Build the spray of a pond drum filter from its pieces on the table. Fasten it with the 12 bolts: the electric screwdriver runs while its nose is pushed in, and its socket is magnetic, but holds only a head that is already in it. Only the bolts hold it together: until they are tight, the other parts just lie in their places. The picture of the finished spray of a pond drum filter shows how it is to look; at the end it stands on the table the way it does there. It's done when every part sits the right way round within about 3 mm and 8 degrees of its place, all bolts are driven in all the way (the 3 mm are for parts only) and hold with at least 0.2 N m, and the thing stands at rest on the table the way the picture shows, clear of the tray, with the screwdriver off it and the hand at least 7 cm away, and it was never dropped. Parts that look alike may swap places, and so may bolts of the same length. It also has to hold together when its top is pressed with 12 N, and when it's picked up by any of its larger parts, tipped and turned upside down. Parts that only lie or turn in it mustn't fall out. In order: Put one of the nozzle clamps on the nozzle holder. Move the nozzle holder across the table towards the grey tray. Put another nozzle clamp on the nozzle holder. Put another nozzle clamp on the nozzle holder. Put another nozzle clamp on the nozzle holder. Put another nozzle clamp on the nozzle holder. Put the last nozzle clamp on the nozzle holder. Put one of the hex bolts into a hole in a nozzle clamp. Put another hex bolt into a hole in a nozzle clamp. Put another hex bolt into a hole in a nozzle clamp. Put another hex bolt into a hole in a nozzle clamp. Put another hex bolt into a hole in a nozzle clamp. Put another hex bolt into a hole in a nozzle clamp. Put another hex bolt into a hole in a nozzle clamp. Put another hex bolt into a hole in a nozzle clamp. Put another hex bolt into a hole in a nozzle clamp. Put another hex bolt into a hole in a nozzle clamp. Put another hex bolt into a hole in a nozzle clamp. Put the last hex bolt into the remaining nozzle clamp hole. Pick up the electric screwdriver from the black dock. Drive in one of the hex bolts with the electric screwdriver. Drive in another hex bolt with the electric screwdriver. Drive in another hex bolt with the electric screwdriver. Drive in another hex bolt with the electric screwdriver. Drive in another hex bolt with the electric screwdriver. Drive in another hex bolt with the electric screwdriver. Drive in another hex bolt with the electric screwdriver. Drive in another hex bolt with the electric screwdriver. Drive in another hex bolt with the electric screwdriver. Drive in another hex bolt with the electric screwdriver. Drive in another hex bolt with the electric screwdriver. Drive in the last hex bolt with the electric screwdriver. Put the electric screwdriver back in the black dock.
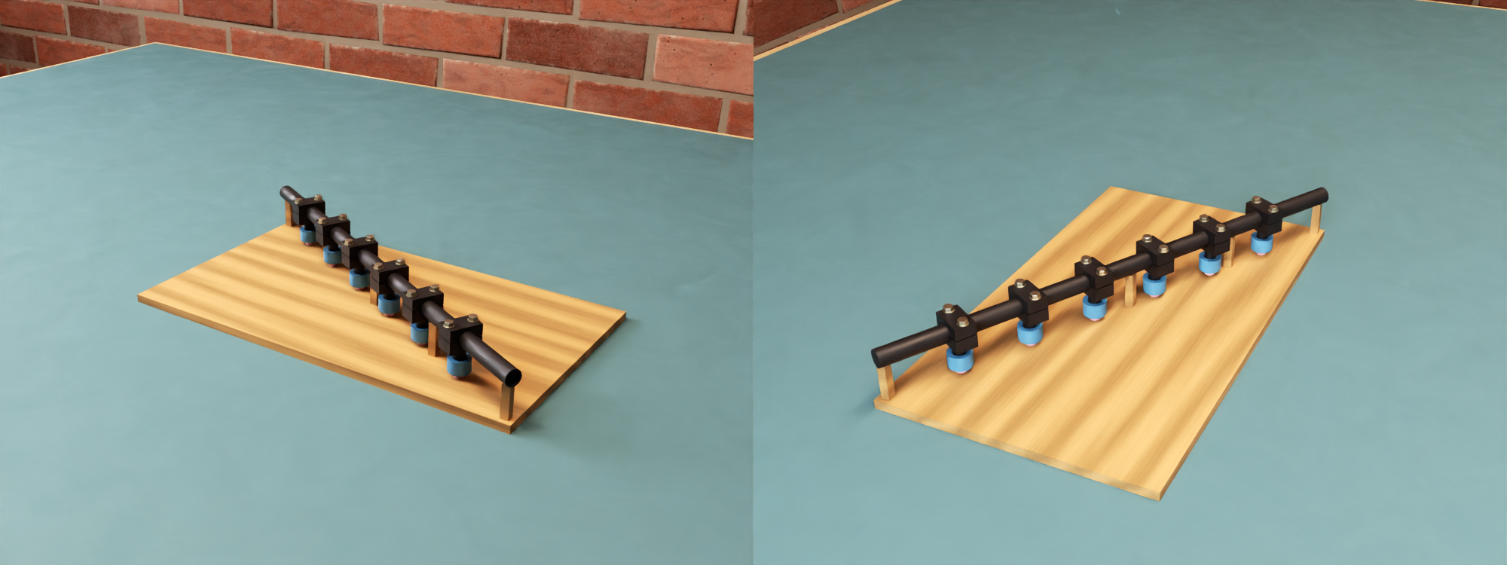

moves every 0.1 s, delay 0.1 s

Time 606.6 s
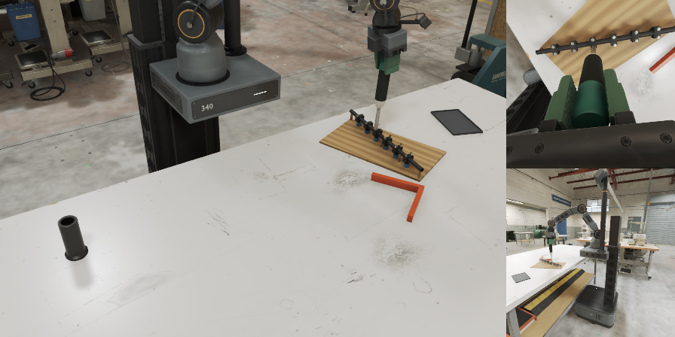C535 R590628554517598508537501407031e509539571

R500504499
hold
hold
R500504500
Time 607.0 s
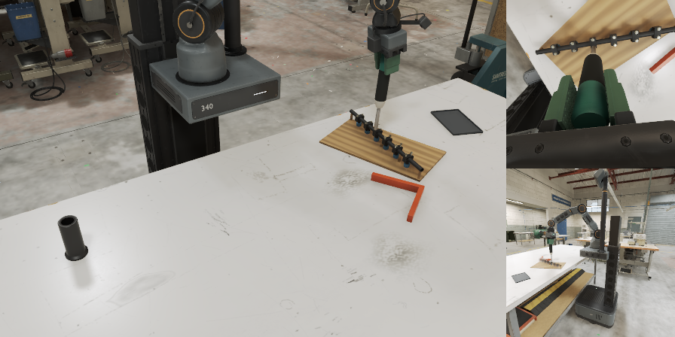C535 R589628554517598508537501407031e509539571

hold
hold
R500504499
hold
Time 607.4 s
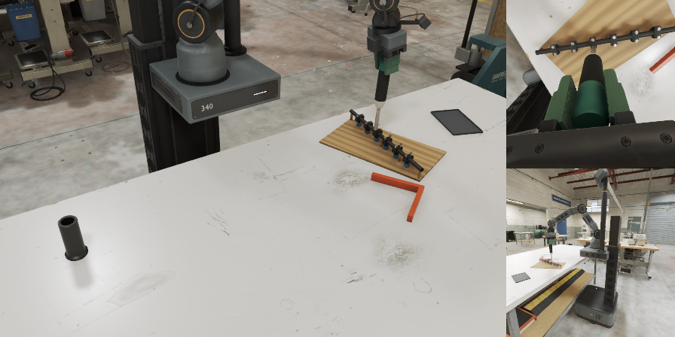C535 R589628554517598508537501407031e509539571

hold
hold
R500504500
hold
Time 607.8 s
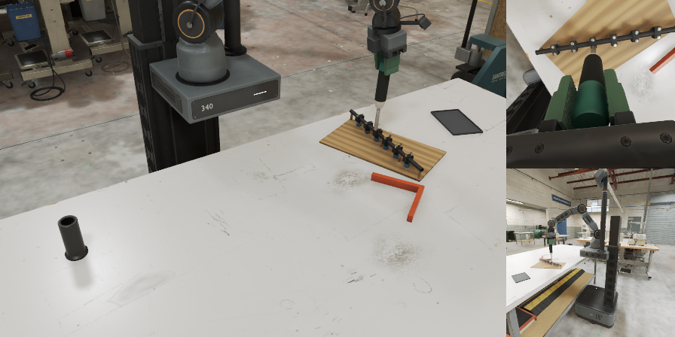C535 R589628554517598508537501407031e509539571

hold
R500504499
hold
hold
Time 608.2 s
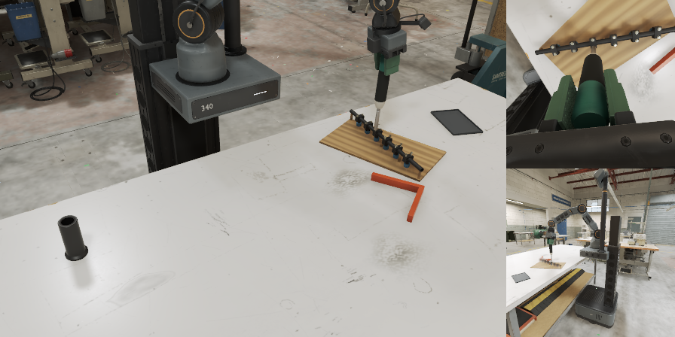C535 R589628554517598508537501407031e509539571

hold
R500504499
hold
hold
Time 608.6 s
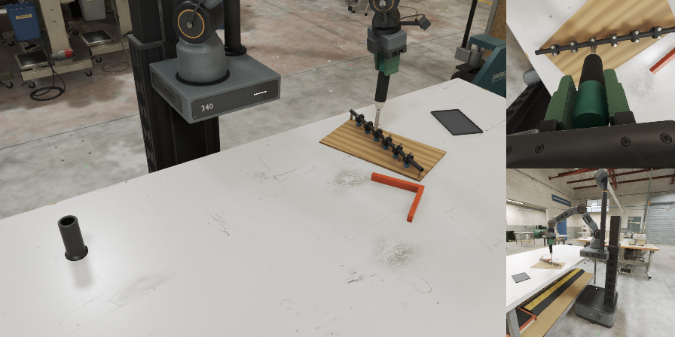C535 R589628554517598508537501407031e509539571

R500504500
hold
R500505500
R500504499
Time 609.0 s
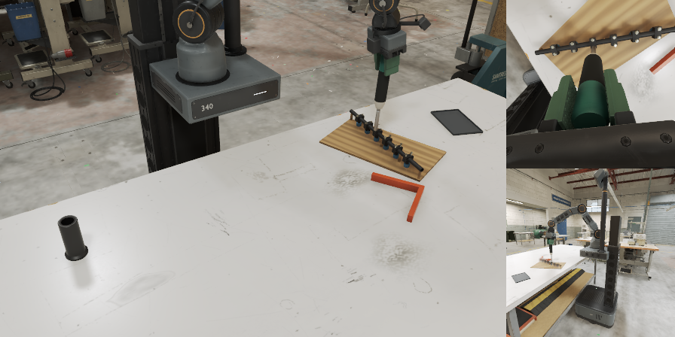C535 R589629554517598508537501407031e509539571

hold
R500504499
hold
hold
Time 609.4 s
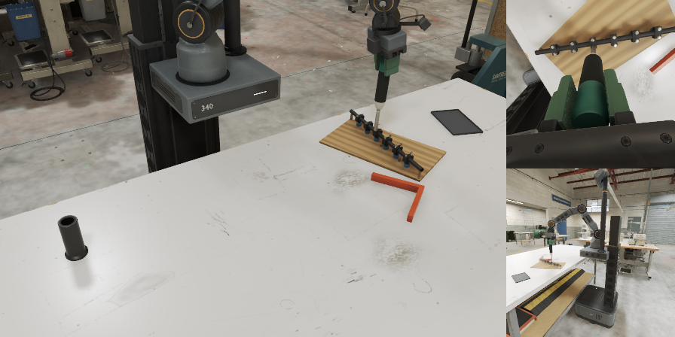C535 R589629554517598508537501407031e509539571

R500504500
R500505500
hold
R500504499
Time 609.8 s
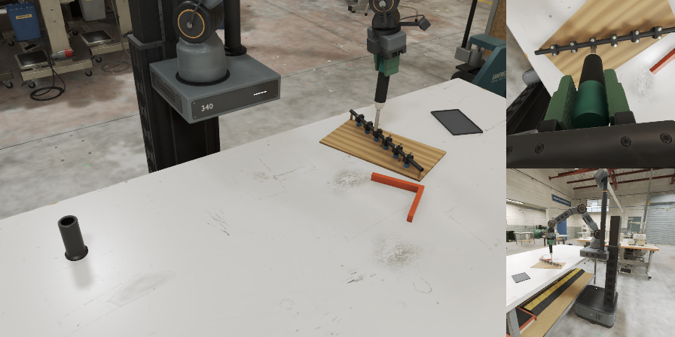C535 R589629554517598508537501407031e509539571

hold
hold
hold
hold
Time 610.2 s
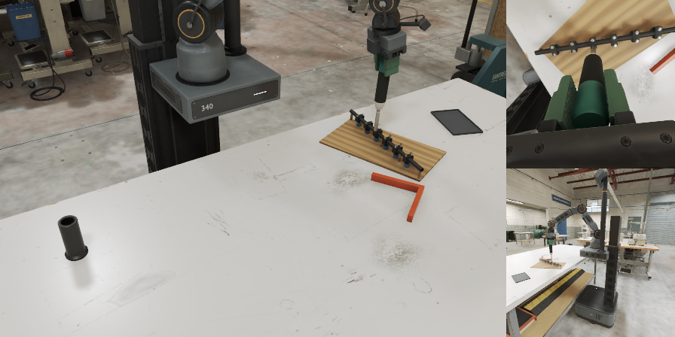C535 R589629554517598508537501407031e509540571

R500505499
hold
R500504499
hold
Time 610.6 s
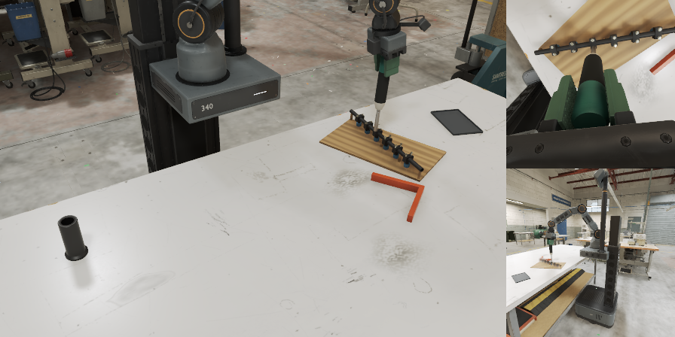C535 R589629554517598508538501408031e510540571

hold
hold
hold
hold
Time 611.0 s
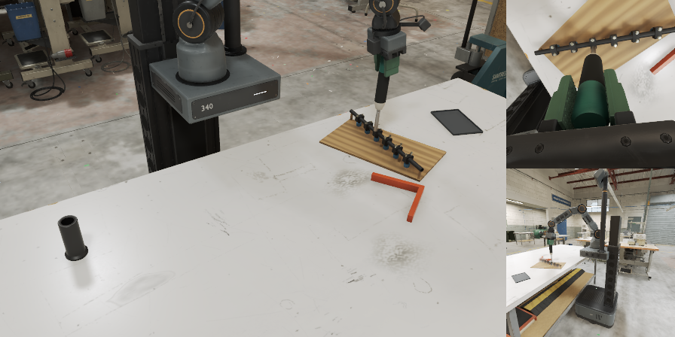C535 R589629554517598508537501407031e510540571

hold
hold
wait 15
R500503500
R500502500
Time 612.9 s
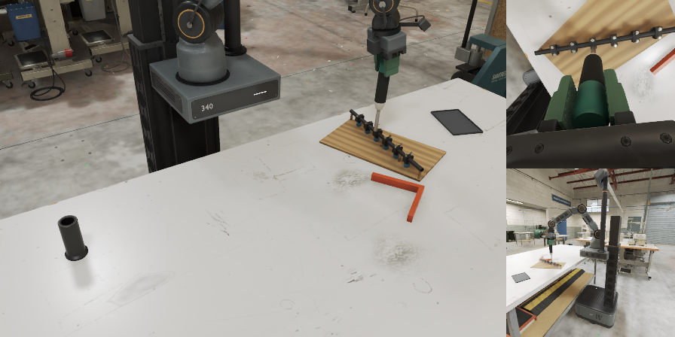C535 R589629554517598508537501407031e510540571

R500500499
R500499498500500500500
R499500494503500500500
R497501488507500499500
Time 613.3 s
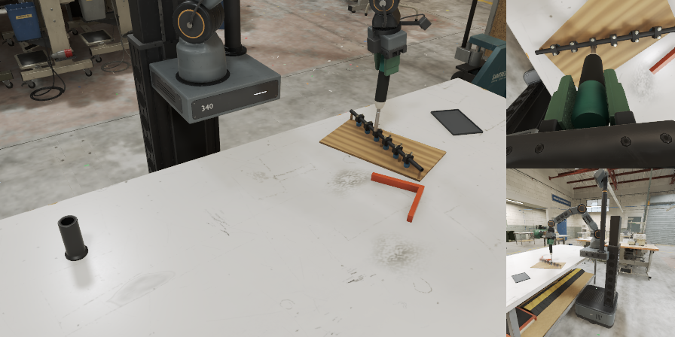C535 R589628553517598509538502407031e509539571

R496503482511500498500
R496504478513500498500
R496505477513500499500
R497506478513500498500
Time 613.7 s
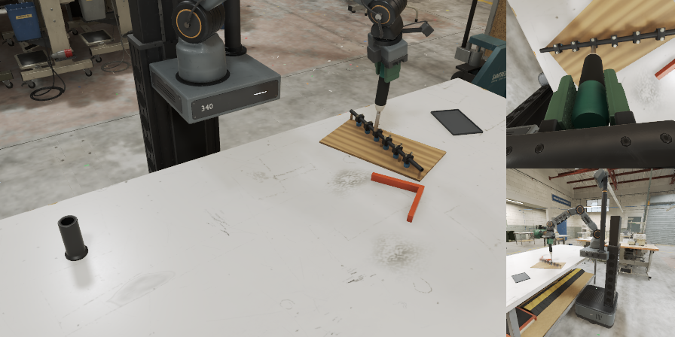C535 R588629545520594527538517409031e510541564

R496507480512500498500
R497507482511500499500
R498504488507500499500
R499498495503500500500
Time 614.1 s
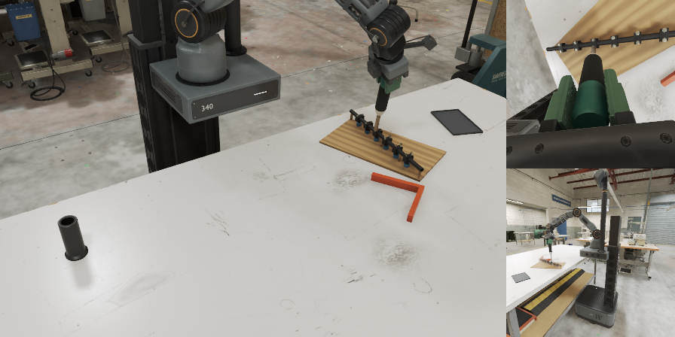C535 R587631537523587544539533414031e512547555

R501493499499500500500
R502490501497500500500
R505489507493500501500
R509487514486500503500
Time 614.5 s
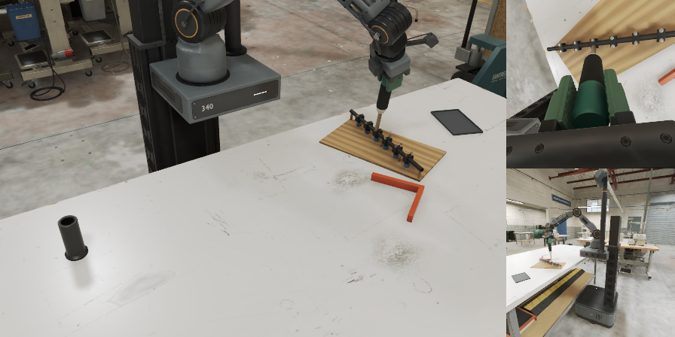C535 R587629537523588541539531413031e512547555

R513487518481500503500
R514488520480500503500
R512491516483500502500
R508495510489500501500
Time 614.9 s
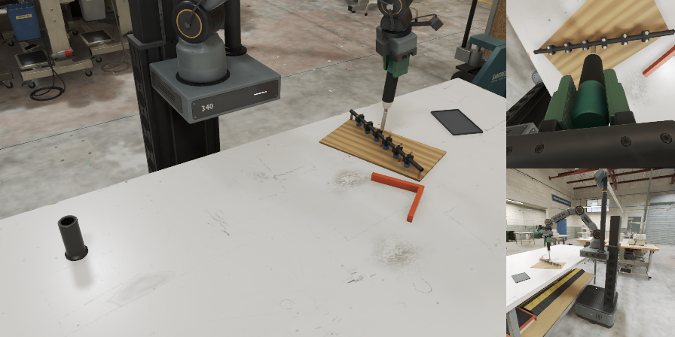C535 R593624545518597515538507408030e511542565

R504498505495500500500
R502499502498500500500
R500499501
hold
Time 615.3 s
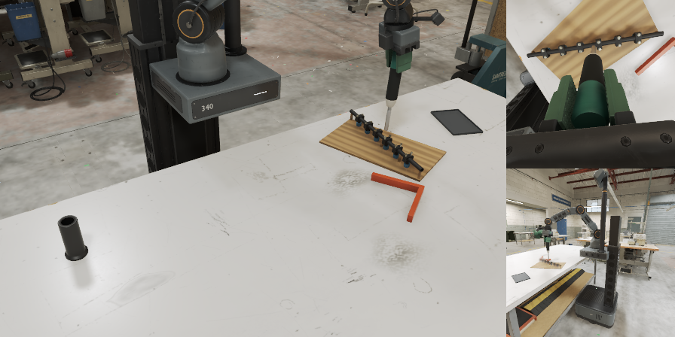C535 R595623547517598507538500407031e512542568

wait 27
R501499499
R504500496
R506502494
R506502494
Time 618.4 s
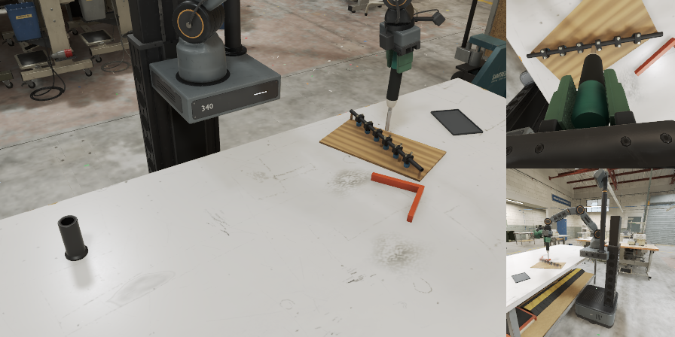C535 R595624546517598507538500407031e512542568

R505501495
R502501498
R501501499
R500500500
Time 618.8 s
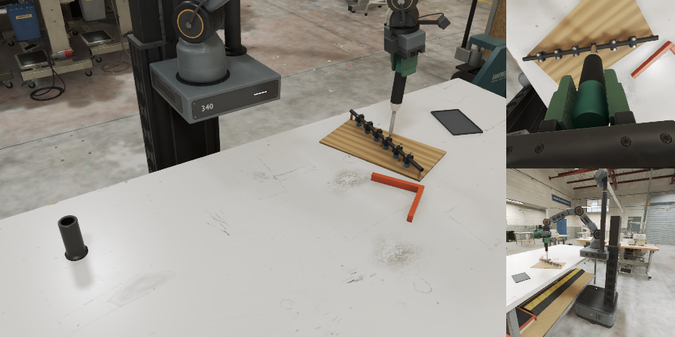C535 R597625544517598507538500407031e514545567

R500500500
hold
hold
hold
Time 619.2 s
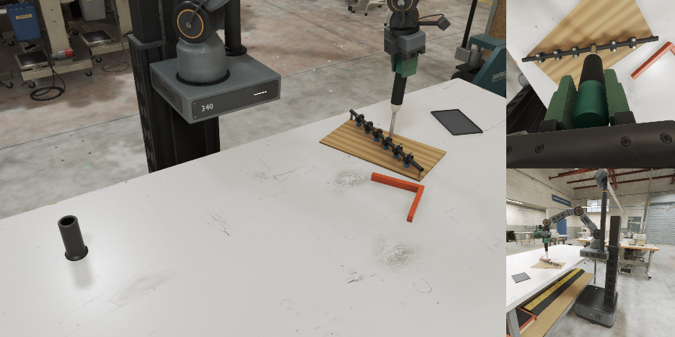C535 R598625544517598507538500407031e515545567

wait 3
R499500500
R499501500
R500502500
R500502500
R500499500
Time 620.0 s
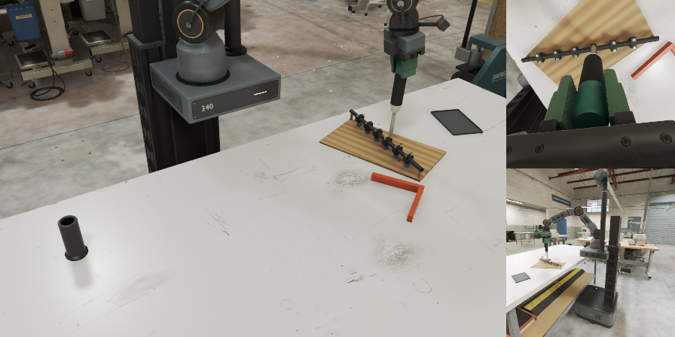C535 R598626544517598507538500407031e515545566

hold
hold
hold
hold
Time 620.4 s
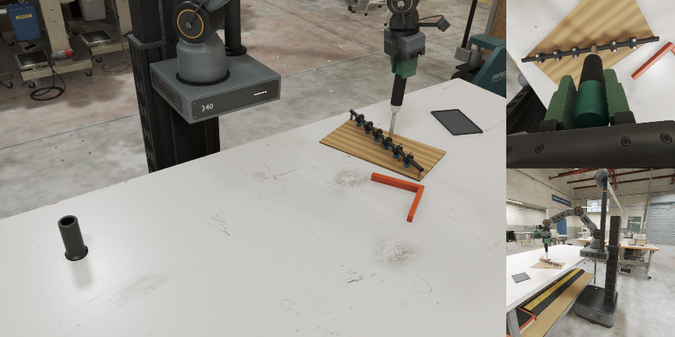C535 R598626544517598507538500407031e515545566

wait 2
R499500500
R500502500
R500503500
R500504501
R500504501
R500504501
